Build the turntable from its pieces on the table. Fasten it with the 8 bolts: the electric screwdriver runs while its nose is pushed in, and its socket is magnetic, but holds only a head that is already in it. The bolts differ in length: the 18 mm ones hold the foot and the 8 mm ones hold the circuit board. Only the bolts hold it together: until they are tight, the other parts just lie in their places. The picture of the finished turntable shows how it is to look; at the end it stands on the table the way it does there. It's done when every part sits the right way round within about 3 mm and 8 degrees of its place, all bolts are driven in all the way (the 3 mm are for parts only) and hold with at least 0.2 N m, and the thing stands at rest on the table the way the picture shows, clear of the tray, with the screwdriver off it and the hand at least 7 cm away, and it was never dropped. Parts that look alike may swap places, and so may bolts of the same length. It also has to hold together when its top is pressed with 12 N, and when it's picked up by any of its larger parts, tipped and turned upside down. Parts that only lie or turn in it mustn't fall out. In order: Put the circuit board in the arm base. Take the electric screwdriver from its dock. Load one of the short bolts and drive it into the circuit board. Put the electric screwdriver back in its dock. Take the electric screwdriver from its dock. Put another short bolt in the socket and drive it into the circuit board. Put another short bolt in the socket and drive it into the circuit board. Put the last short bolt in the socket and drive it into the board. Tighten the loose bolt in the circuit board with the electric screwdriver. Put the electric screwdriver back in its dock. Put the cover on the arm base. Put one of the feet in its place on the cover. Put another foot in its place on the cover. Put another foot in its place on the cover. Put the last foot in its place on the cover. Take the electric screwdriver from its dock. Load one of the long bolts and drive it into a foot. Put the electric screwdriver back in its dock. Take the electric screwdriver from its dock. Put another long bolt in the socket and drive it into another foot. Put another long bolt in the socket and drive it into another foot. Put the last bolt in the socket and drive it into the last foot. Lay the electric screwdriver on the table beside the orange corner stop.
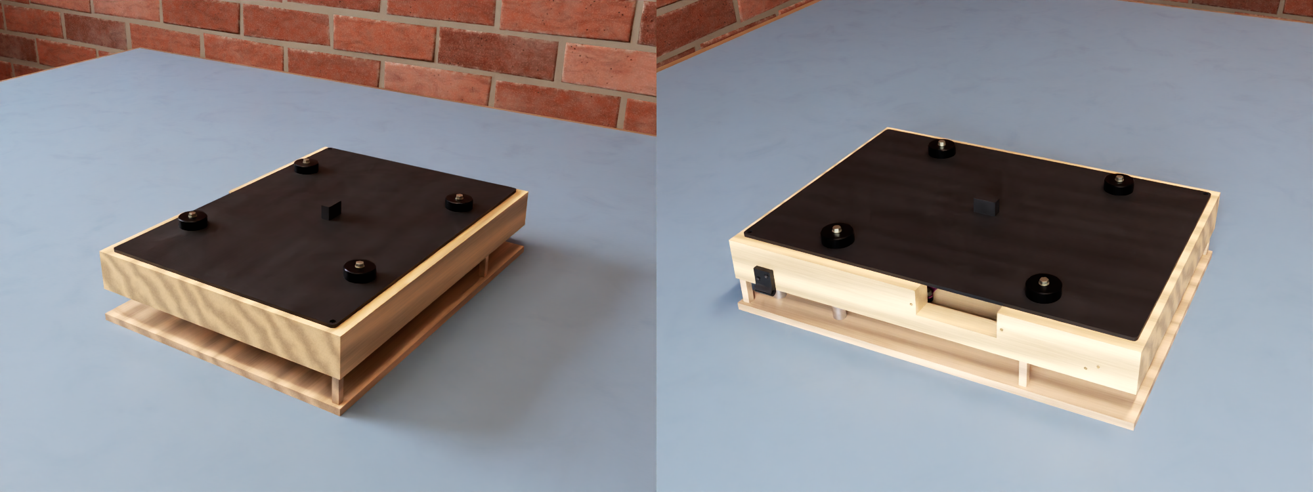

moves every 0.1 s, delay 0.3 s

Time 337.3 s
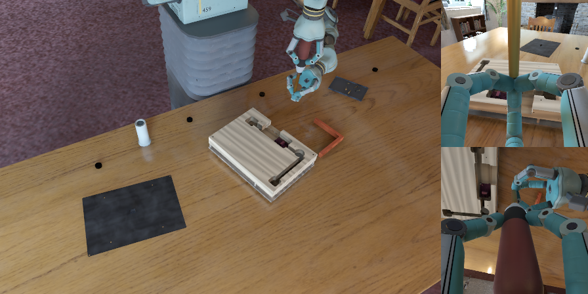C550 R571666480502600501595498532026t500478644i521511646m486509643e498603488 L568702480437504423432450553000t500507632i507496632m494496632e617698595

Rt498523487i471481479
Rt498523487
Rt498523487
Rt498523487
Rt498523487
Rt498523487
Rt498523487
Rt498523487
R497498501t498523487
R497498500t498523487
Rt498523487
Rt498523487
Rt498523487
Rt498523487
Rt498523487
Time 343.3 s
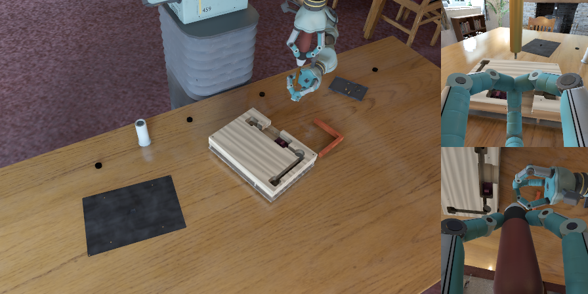C550 R570658480502600501595498532026t500478644i522511646m486509643e498600490 L568702480437504423432450553000t500507632i507496632m494497632e617698595

Rt498523488
Rt498523487
Rt498523487
Rt498523487
Rt498523488
Rt498523488
Rt498523487
R498498501t498523487
Rt498523487
Rt498523488
Rt498523488
Rt498523487
Rt498523487
Rt498523487
Rt498523488
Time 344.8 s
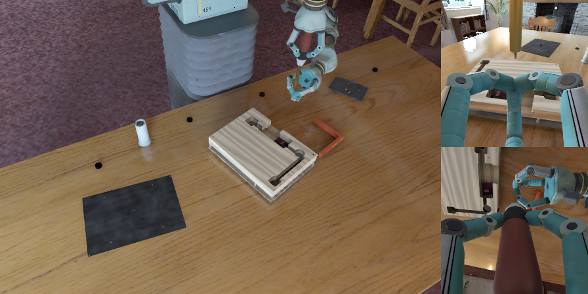C550 R570658480502600501595498532026t500478644i522511646m486509643e498600490 L568702480437504423432450553000t500507632i507496632m494497632e617698595

Rt498523488
Rt498523487
Rt498523487
Rt498523487
Rt498523488
Rt498523488
Rt498523487
Rt498523487
Rt498523487
Rt498523488
Rt498523488
Rt498523487i470482479
Rt498523487
Rt498523487
Rt498523488m525485481
Rt498523488
Rt498523487
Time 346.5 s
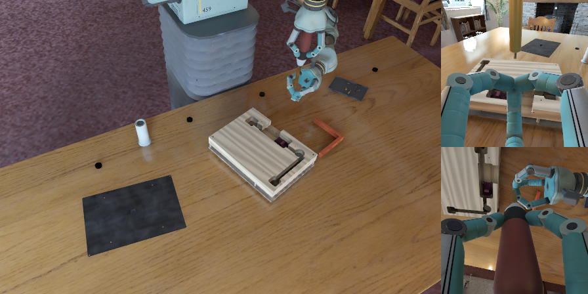C550 R570658480502600501595498532026t500478644i521511646m486509643e498600490 L568702480437504423432450553000t500507632i507496632m494497632e617698595

Rt498523487
Rt498523487
Rt498523487
Rt498523487
Rt498523487
Rt498523487
Rt498523487
Rt498523487i471481479
Rt498523487
Rt498523487
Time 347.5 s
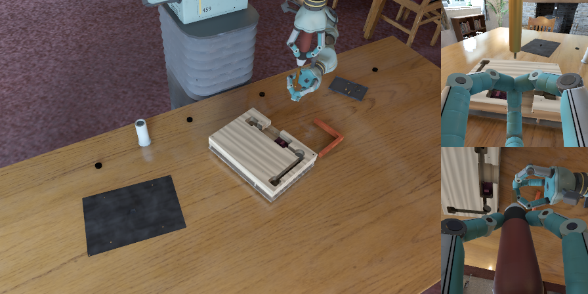C550 R570658480502600501595498532026t500478644i521511646m486508643e498600490 L568702480437504423432450553000t500507632i507496632m494497632e617698595

Rt498523487
Rt498523487
Rt498523487
R498497501t498523487 L499499501502499501500t500495497i493504495m505503496
R498496501t498523487 L501499503505499503500m506504496
R498495501t498523487 L504500505509498506500t500496497i494504495m505503496
R498494501t498523487 L507501508513497509500t500498498i496502497m502501498
R498494500t498523487 L508501509516497511500t500504500i502499500m496498500e514479505
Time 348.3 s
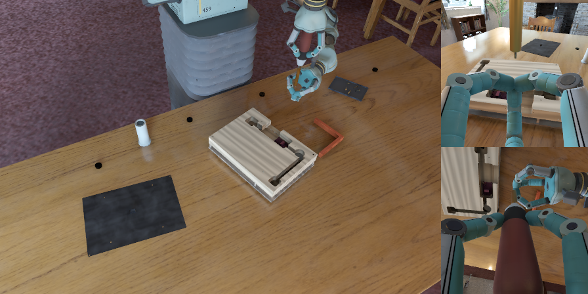C550 R570658480502600501595498532026t500478644i521511646m486508643e498600490 L568702480437504423432449553000t500507632i507496632m494497632e617698595

R498495499t498523487 L510502510518496513500t500505500i504498500m495497500
R497497498t498523487 L511502510519496514500
R497499497t498523487 L511503510520496514500
R496501497t498523487 L511502511520496514500
R496502496t498523487 L511502511521496514500
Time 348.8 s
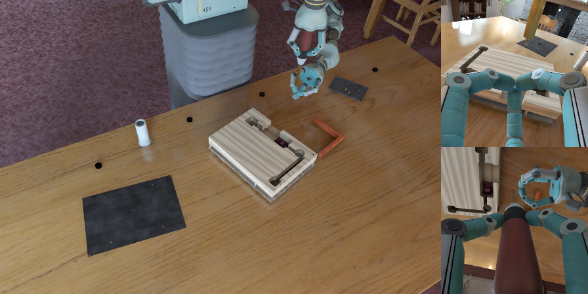C550 R570657480502600501595498532026t500478644i521511646m486508643e498599490 L572704483439511422439431538005t500511632i509495632m491495632e622692598

R496503496t498523487 L511502512520496514500
R496503495t498523487 L511502511520496514500
R497504495t498523487 L511503512520495514500
R496504495t498523487 L511503512520495514500
R496504495499499500500t498523487 L512503512520494514500
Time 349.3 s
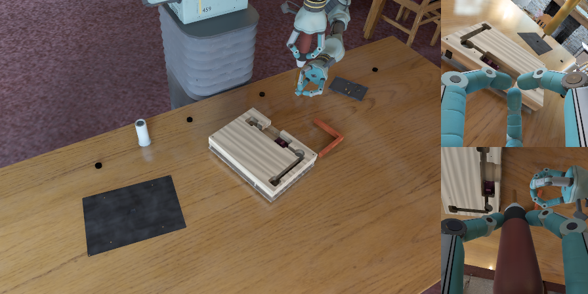C550 R570658478502600501595498532026t500478644i521511646m486508643e498600489 L577705487440521423453413513009t500512632i511494633m489494632e627682600

R496504495t498523487 L512502511520493513500
R496505495t498523487 L511502511520492513500
R496505494t498523487 L511502511519491513500
R496506494t498523487 L510503511519491513500
R496506493t498523487 L510503511519491513500
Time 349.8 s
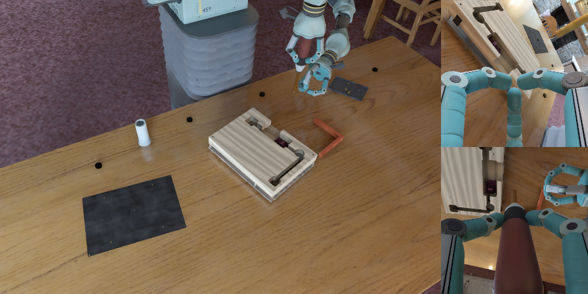C550 R569661475502600500594499533026t500478644i521511646m486508643e497601488 L582707491441530425472406484009t500512632i511494633m489494632e630673603

R496506493t498523487 L510503511519491513500e505480501
R496506492t498523488 L511503511519490513500
R496506493500499500500t498523488 L512502511519490512500
R496506493t498523487 L511502510519490512500
R496506493t498523487 L511502511519490512500
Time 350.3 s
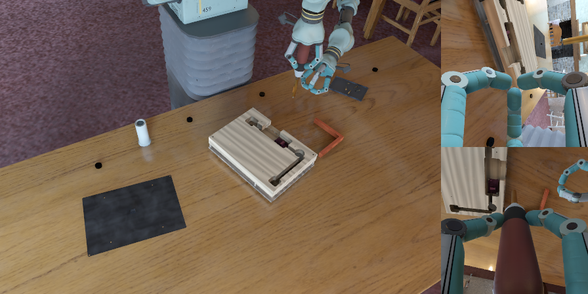C550 R568664472501600500594499533026t500478644i521511646m486508643e497603486 L587710496444540427493410457009t500512632i511494633m489494632e632666605

R496506492t498523487 L511503511519489512500
R496506492t498523487 L511503511519489512500
R497506492t498523488 L511503511519488512500
R496507492t498523488 L511502511518487512500
R496507492500499500500t498523487 L511502511518487512500
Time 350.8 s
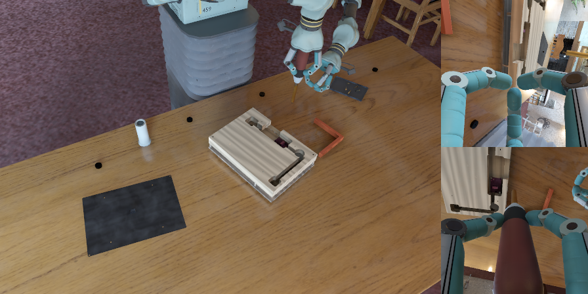C550 R568668469501600500594499534026t500478644i521511646m486508643e496606485 L593712500447549431516425435009t500512632i511494633m489494632e634658606

R496507492t498523487 L511502511518486511500
R496506492t498523487 L511502510518486511500
R495506492t498523488 L511502510517485510500
R495506492t498523488 L511501510517485510500
R495507493t498523487 L511501511517485510500
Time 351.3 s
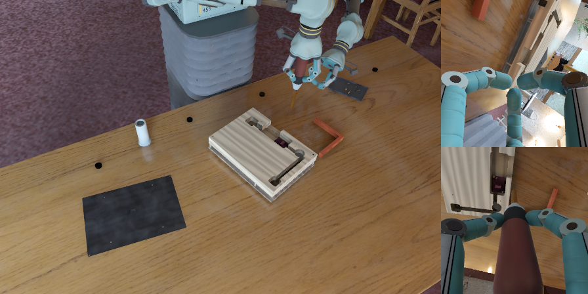C550 R567671465501600500594499534026t500478644i521511646m486508643e496608483 L598714504450557435539448424009t500512632i511494633m489494632e634654608

R496507493t498523487 L510501511517485510500
R496507493t498523487 L510502511517484510500
R496507493500499500500t498523488 L510503511517484510500
R496506494t498523488 L511503511517484510500
R495507494t498523487 L512504511517484510500
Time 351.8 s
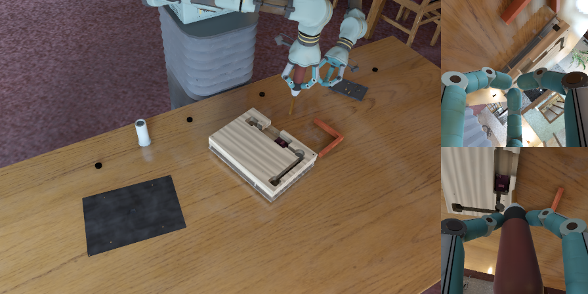C550 R566675462501600500594499535026t500478644i521511646m486508643e496611482 L603715508454565440561474425009t500512632i511494633m489494632e634650610

R495507494t498523487 L512504511516483509500
R496507493t498523487 L512504511516483508500
R496506493t498523488 L511503511515482508500
R497505493t498523488 L511503511515482508500
R497505494t498523487 L511503511514481507500
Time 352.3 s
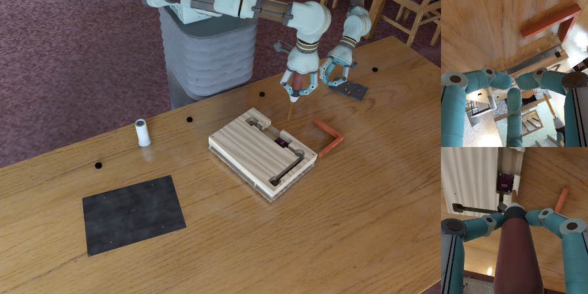C550 R565678459501600500594499535026t500478644i521511646m486508643e496613480 L608718513457572446579500438009t500512632i511494633m489494632e634648611

R497506494t498523487 L511502510514481507500
R496506494500499500500t498523487 L511502511514480507500e500493498
R496506494t498523488 L510502511514480507500
R496504494t498523488 L510502512515480506500
R496505494t498523487 L510503511515481506500
